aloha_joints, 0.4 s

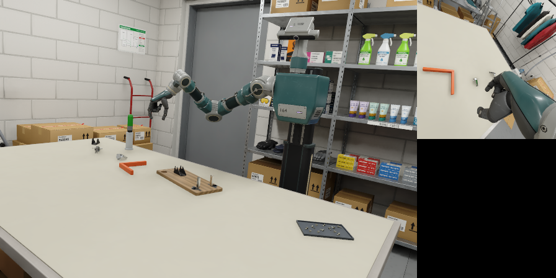R joints -16 59 43 113 40 -96 43, 385 -550 228, 1 0 -100, 63 -78 0, 27, tips 15 18 124, 15 76 126, 6 44 74, -10 40 66, -21 39 59. Torso joints 680. Base. Camera 1480 583 420, -79 -59 -18, -61 79 9
[-0.271, 1.038, 0.746, 1.980, 0.704, -1.681, 0.750, 0.28, 0.015, 0.018, 0.124, 0.015, 0.076, 0.126, 0.006, 0.044, 0.074, -0.010, 0.040, 0.066, -0.021, 0.039, 0.059, 0.680, 0.000, 0.000, 0.000]

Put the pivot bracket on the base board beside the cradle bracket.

[-0.265, 1.049, 0.737, 1.966, 0.684, -1.693, 0.769, 0.29, 0.015, 0.017, 0.124, 0.015, 0.076, 0.125, 0.006, 0.043, 0.074, -0.010, 0.040, 0.066, -0.021, 0.039, 0.059, 0.680, 0.000, 0.000, 0.000]
